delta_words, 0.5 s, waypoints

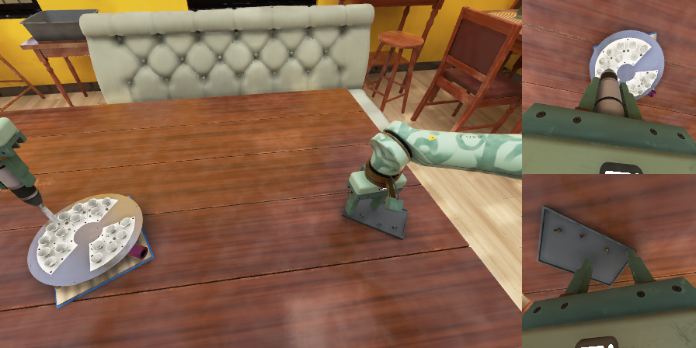R 255 516 387, -1 100 5, -98 0 -20, 56. L -461 350 325, 0 100 0, 99 0 15, 32. Base. Head -8 46. Camera 1304, 0 72 70, 100 0 0

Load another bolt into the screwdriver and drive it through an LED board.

R right 2 down 2 cw 6 close 48 L down 11 cw 1 close 10 B500500500 E503500
